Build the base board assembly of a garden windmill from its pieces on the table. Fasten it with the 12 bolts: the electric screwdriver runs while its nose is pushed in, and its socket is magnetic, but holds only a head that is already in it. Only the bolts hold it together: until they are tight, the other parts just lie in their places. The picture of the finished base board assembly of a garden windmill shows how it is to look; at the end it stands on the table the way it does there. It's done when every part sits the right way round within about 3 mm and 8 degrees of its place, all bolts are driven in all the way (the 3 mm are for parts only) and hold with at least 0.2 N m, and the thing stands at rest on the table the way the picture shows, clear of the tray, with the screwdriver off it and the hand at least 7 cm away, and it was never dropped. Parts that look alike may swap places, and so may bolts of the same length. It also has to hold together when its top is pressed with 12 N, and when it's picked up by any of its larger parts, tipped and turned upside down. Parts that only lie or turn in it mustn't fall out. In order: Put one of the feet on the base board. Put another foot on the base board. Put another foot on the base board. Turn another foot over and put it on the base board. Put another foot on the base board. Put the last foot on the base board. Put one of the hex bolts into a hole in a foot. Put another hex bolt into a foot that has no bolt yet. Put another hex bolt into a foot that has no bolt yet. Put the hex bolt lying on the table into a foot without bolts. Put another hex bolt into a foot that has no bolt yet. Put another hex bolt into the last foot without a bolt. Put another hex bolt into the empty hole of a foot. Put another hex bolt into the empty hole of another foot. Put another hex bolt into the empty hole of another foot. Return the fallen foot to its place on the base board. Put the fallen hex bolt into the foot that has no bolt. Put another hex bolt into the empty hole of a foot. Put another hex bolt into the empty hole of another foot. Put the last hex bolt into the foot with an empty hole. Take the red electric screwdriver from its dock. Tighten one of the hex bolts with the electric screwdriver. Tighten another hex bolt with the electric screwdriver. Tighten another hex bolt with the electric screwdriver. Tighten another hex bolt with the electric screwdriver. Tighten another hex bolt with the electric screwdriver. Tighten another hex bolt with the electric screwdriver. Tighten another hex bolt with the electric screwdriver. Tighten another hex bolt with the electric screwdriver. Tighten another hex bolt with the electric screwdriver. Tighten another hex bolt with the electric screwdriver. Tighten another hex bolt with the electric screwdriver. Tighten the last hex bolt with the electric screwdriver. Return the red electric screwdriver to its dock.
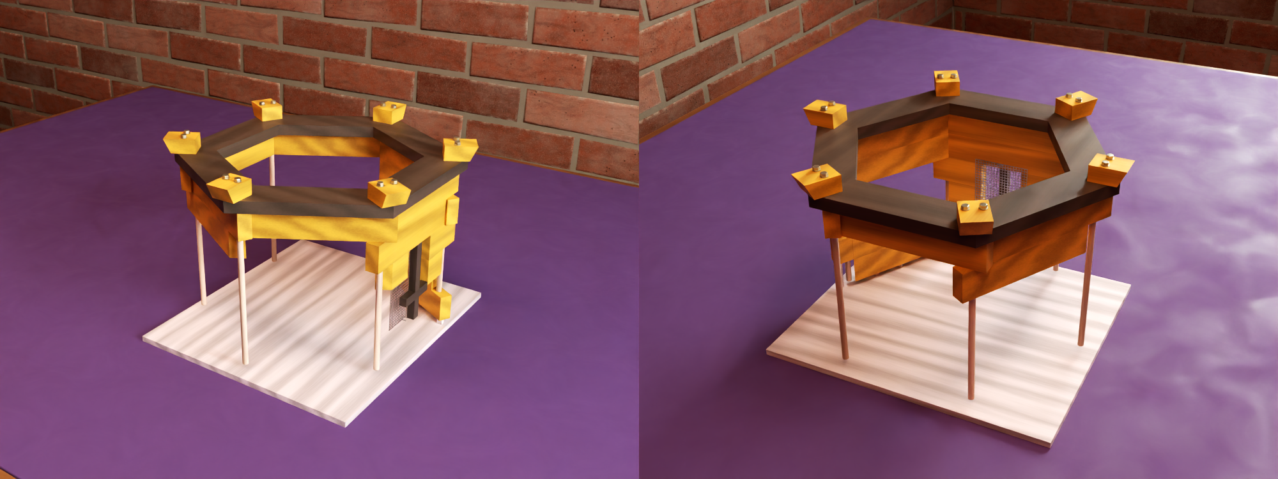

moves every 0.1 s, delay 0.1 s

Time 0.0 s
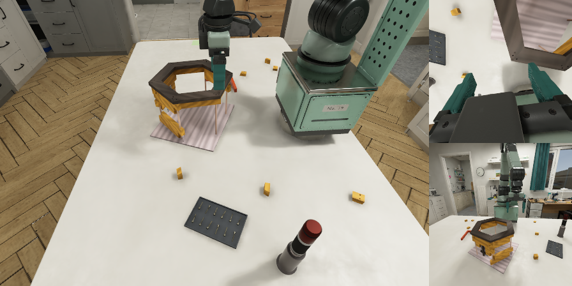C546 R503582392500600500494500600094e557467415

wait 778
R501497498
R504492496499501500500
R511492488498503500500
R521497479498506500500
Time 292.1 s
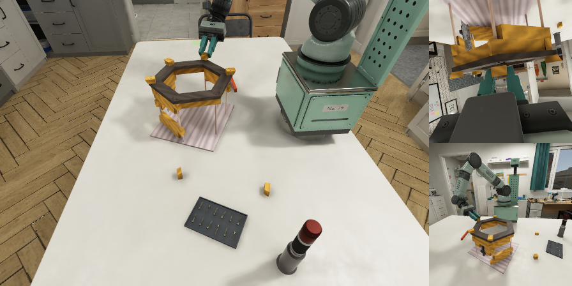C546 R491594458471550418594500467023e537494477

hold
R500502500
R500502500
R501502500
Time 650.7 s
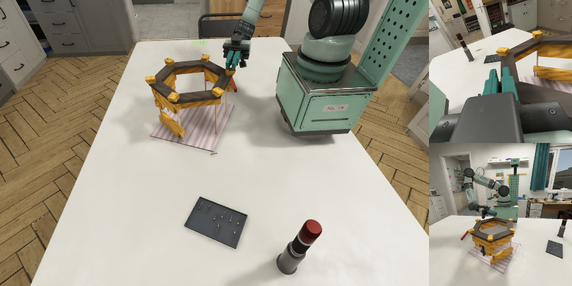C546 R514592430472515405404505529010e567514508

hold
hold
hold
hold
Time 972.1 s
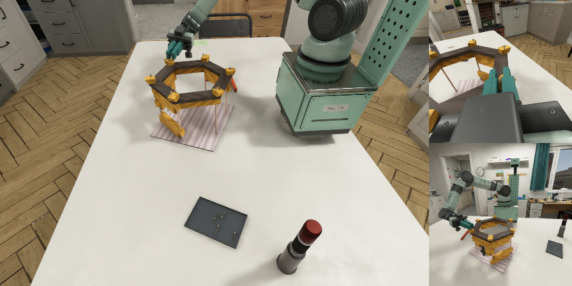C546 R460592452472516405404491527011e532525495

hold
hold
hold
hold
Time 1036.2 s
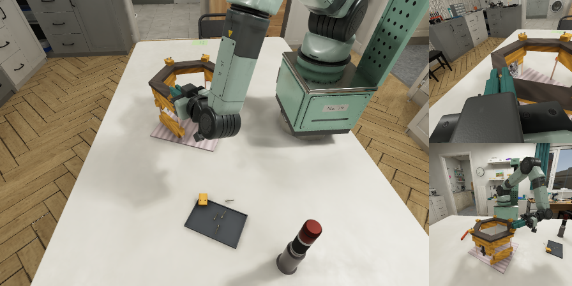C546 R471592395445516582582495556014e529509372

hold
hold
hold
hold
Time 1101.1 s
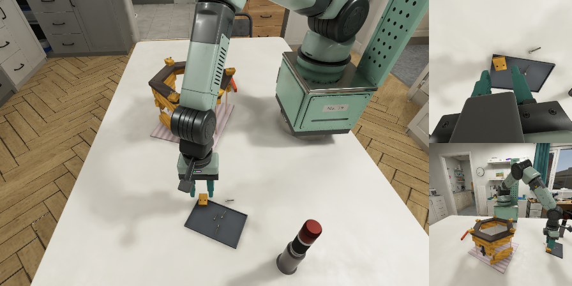C546 R491634333503600492600497496038e515515387

R501509500
R501515499500499500500e501508492
R500519499e502511488
R500519499
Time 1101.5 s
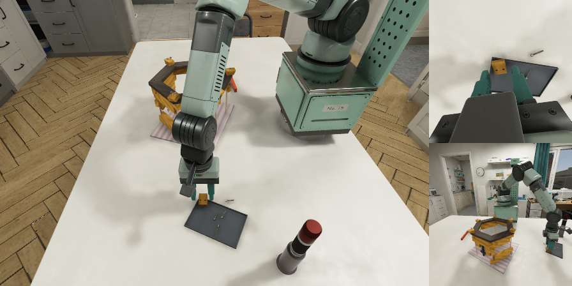C546 R492640333503600492600497497038e515519383

R500515500
R501510500
hold
hold
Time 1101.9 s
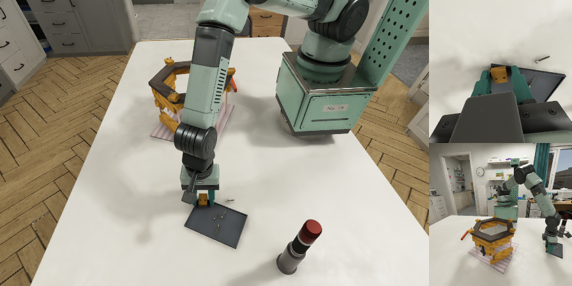C546 R492644332503600492600497497038e514522382

R500500500500500500462
hold
hold
hold
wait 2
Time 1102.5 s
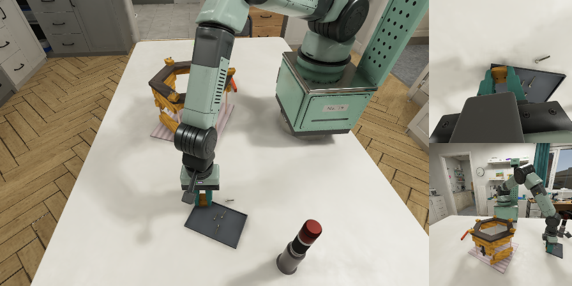C546 R492644332503600492600497497024e514522382

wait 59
R500495500
R500488500
R498480502500497500500
R496474505500493500500
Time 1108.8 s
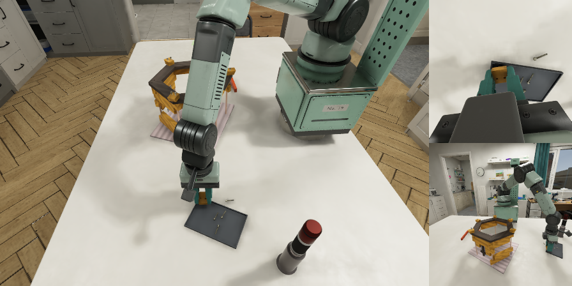C546 R492641333503600492600497498024e515520382

R493472510501489500500
R490473515501485499500
R486473518501483499500
R482473521501482499500
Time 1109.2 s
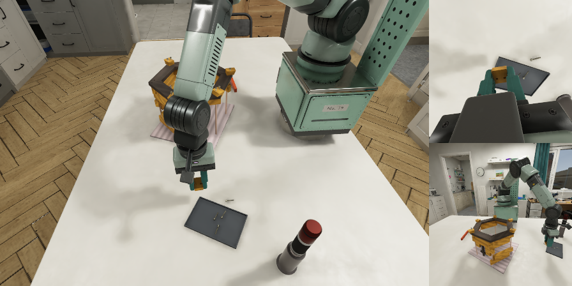C546 R487627339504600494598497520024e514511392

R480474521501481499500
R477475520501481499500
R474476521501482498500
R472477523501482498500
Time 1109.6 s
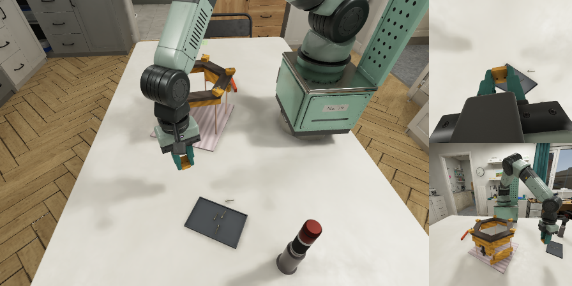C546 R477616348507600497588495547024e511508403

R471478525500482498500e491504524
R471479526500482498500
R470479529500482498500
R471479531499482498500
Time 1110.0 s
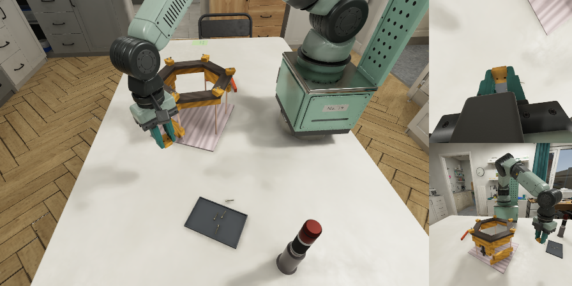C546 R466607358510599499574493567024e509509411

R472480534499481498500
R477482536499482498500
R482482540499482497500e497502525
R488483541499482497500
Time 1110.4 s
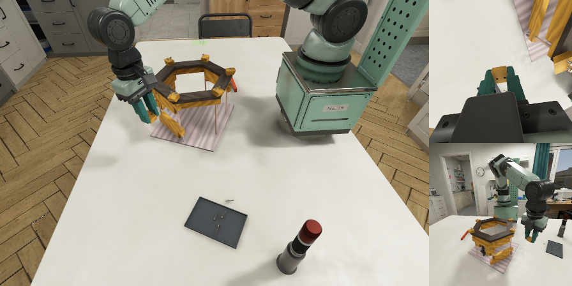C546 R455598374513599500553492585024e507511420

R492484543499481497500
R494485544498482497500
R496486545498482497500e503496530
R499487542498482497500
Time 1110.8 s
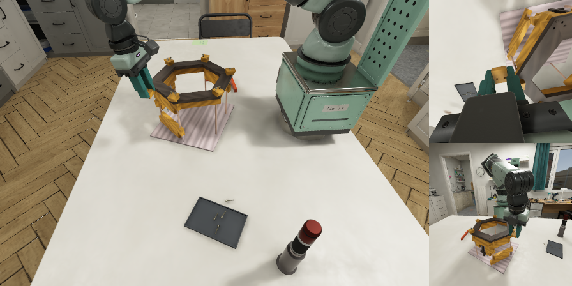C546 R452592393517598502527493596024e507509432

R498490540497482497500
R496493539497482496500
R494498535497483496500
R493503530497484497500
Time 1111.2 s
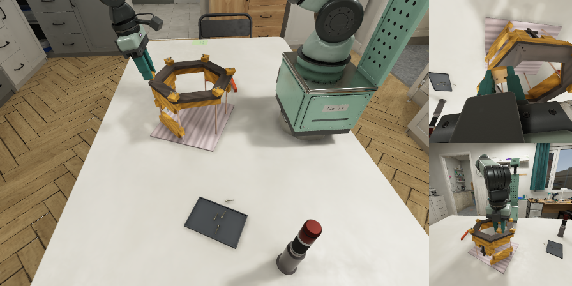C546 R451588411521598503499497600024e509509443

R493510523498487497500
R494516514499491498500
R496517507499495499500
R498515503e496511504
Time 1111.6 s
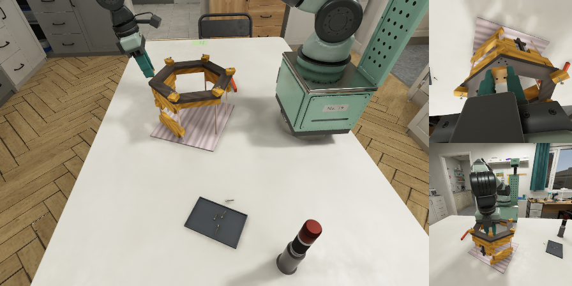C546 R448593419524597504482501598024e507514447

R499510500
hold
hold
hold
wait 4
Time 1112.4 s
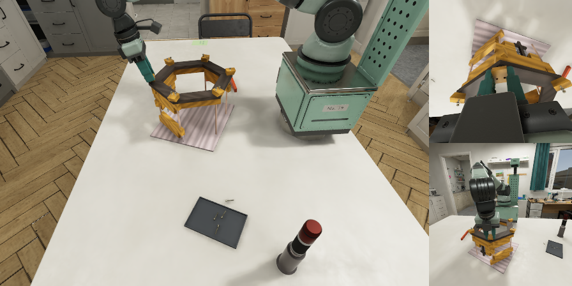C546 R448596420524597503482501598024e506517448

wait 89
R500501501
R499503501500499500500
R499504501
R500503501
R501502501
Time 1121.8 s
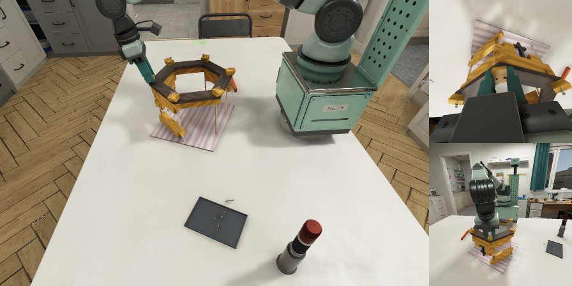C546 R447597420524597504481501598024e506518448

R500502500
R500502500
R500502499
hold
R500502500
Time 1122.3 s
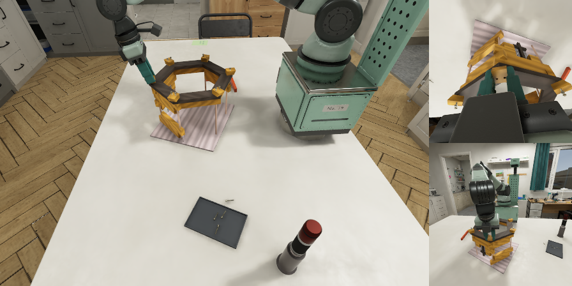C546 R448598420525597504481501598024e505518448

hold
hold
hold
R500501499500500501500
hold
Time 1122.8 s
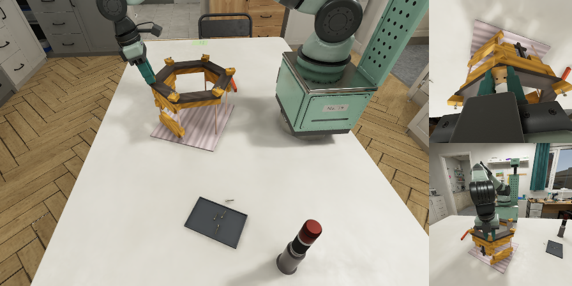C546 R448598420524597503481501598024e505518448

hold
hold
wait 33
R500501500500500500515
R500501500500500500509
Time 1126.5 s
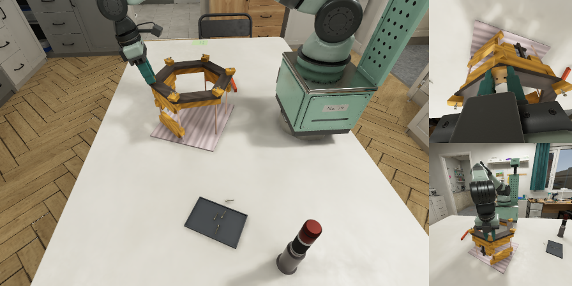C546 R448598420524597504481501598024e506518448

hold
hold
hold
hold
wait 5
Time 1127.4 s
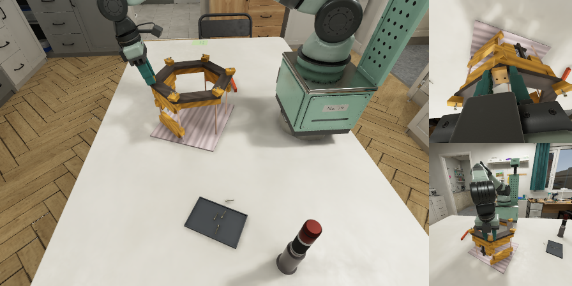C546 R448598420524597504481501598033e506518448

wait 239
R499498500
R499492499
R499485499
R499474496
R501467490499501499500
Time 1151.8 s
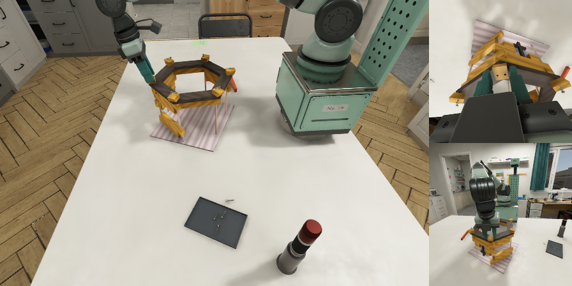C546 R447595420524597504481501598033e506516447

R510470477499502498500
R519478464499503496500e503488488
R522490456499503495500
R522499454499503495487
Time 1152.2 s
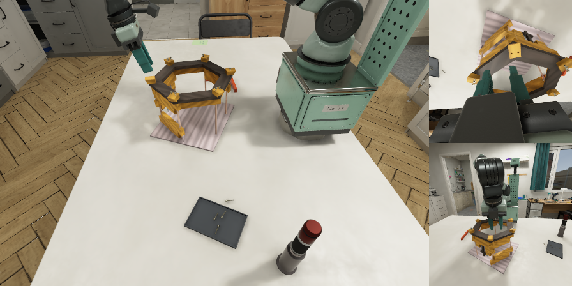C546 R451583410527596502484503599033e508510443

R523504452499503495500
R523507453499503495500e496505481
R524511455499503494500
R525513456499502494500
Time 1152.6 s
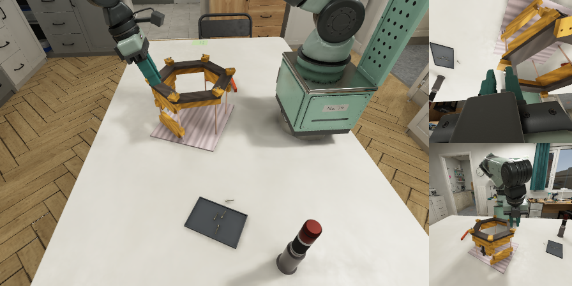C546 R462584387535594499489505599020e506511433

R527515457500502494500
R529516459500502494500
R530518461500502494500e495511483
R531520464500502494500
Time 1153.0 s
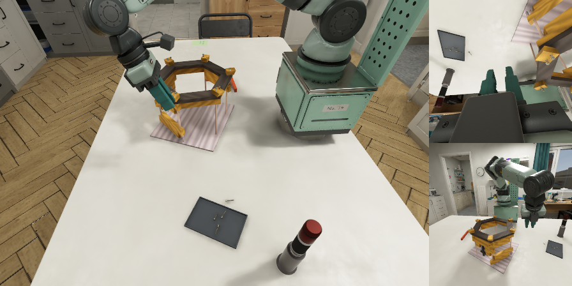C546 R473590370543590498492506599020e505514425

R533523467500502493500
R533524470500502493500
R533527471501501493500
R531528472501501493500
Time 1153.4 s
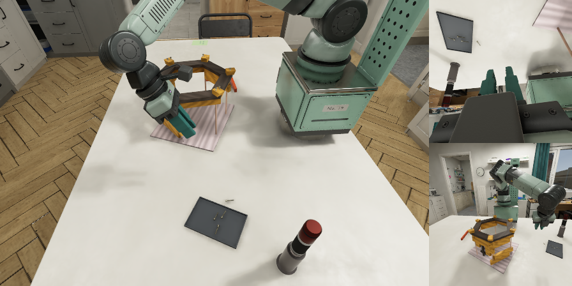C546 R487600355552586497496506600020e503520417

R530531473501501492500e495528480
R528534474502501492500
R524537476502501492500
R521539478502501493500
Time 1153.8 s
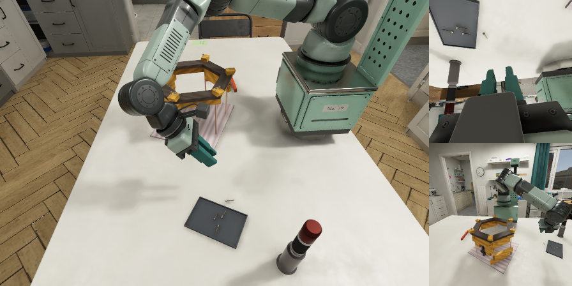C546 R500614343561579498498504600020e501532407

R516538484502500494500
R513536488502500494500
R509533492502500496500e503534487
R506528495501500498500
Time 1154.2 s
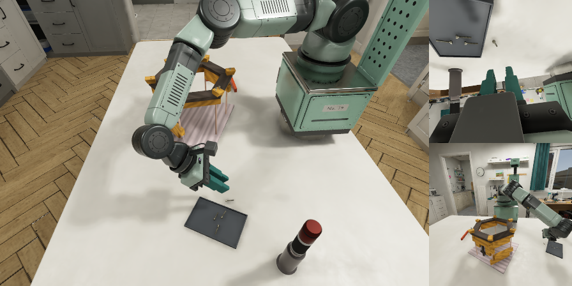C546 R509632334570571501498500600020e502552395

R503520498
R502514500
R500506500
hold
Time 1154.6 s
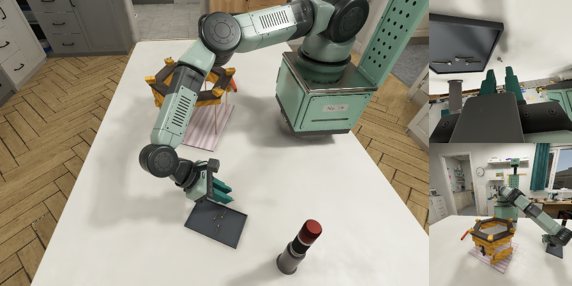C546 R510640334571571501498500600020e503557394

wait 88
R500500500500500500491
R501503501500499500500
R503506503500497500500
R503507503500496500500
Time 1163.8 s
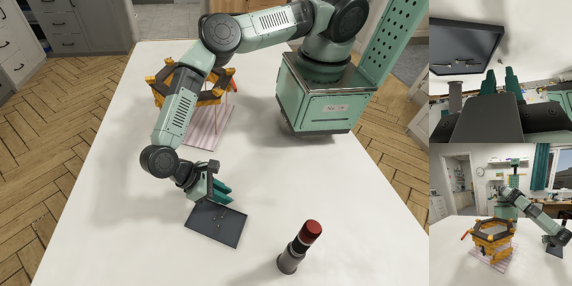C546 R510641334571571502498500600014e503557394

R502508501
R501506500
hold
hold
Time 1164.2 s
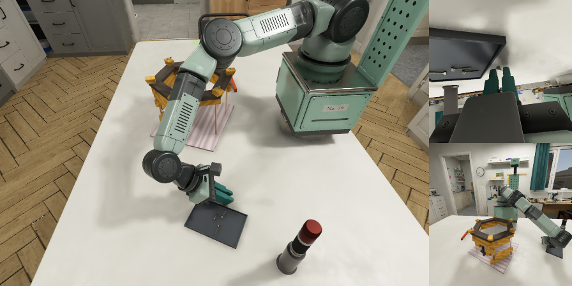C546 R511644335571571504494500600011e503559392

R501501500
R501502500
R500503500
hold
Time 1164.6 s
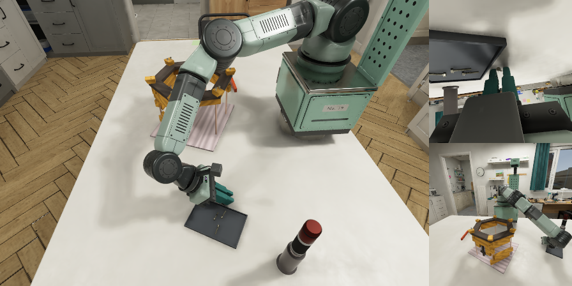C546 R511645335570571504494500600011e503559392

R500501500
R500501500500500500489
hold
hold
hold
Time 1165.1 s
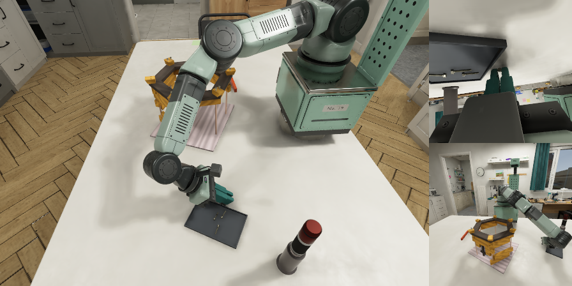C546 R511645335571571504494500600006e504560392

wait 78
R500499500
R500493500
R499486501498499501500
R497482504495497502500
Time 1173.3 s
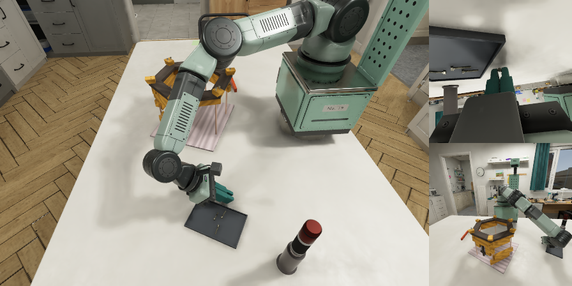C546 R511643335570571504494501600006e503559393

R494481507492495503500
R491480509488493505500
R489480510487491505500
R486478511487490506500
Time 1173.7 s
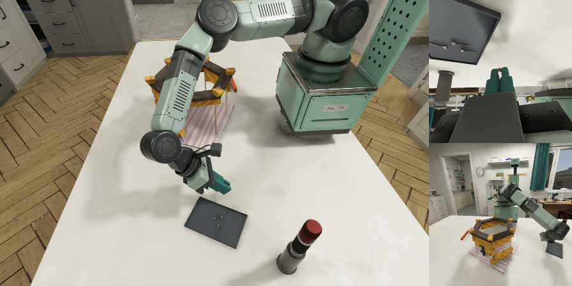C546 R508634338566576499485514598006e501549400

R483478512487490506500e495481526
R480478512487490506500
R478478513487490506500
R475478513488489507500
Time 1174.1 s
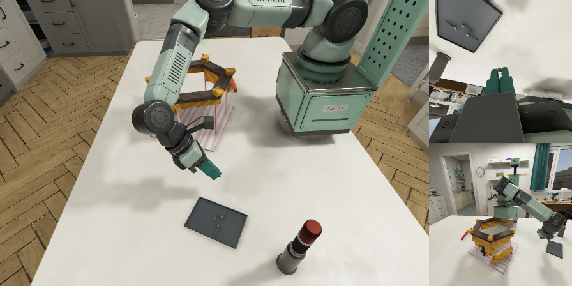C546 R500625343558581493468531590006e499540410

R473479512488489507500
R470478513488489507500
R467477515489489507500e499494520
R464478516489489507500
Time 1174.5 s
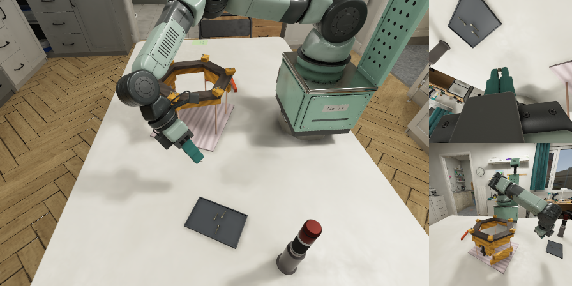C546 R488615349551585487450541576006e498534420

R463478518489488507500
R462478521489488508500
R463478522489489508500
R463478526490489508500
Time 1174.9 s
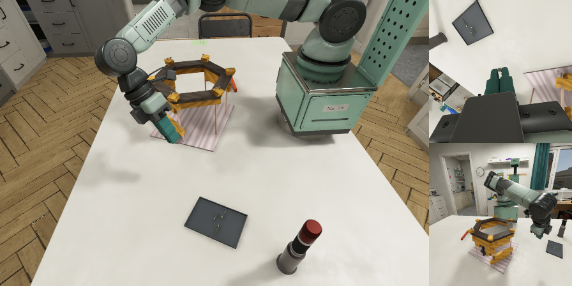C546 R471605358543588481432546558006e498533427

R467479529490488508500
R470478533489488508500
R476478535490489508500e503498528
R480479538490489508500
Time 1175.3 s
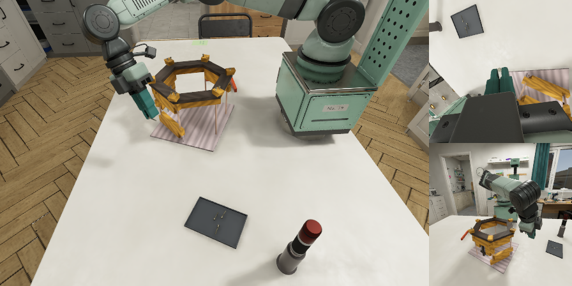C546 R456594374535590472417543535006e500531439

R485480541489488508500
R490480543489489508500
R495481544490490508500
R499484543489490509500
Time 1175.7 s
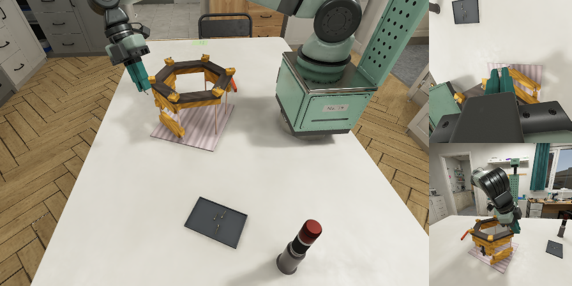C546 R452586390530589464408537516006e503528451

R501487542489490509500e517502544
R500489540488490509500
R497492538488491509500
R493496536488492509500
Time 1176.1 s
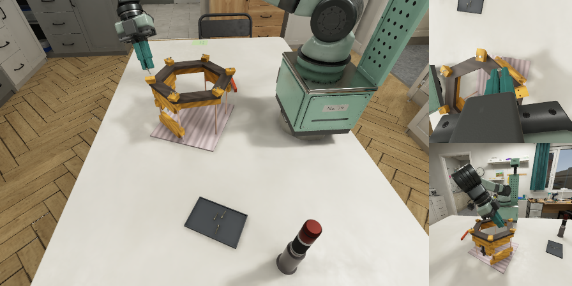C546 R452580409523585453403524496006e510528470

R491502530488493509500
R490509525489494509500
R492515518491495507500
R495520511493497505500
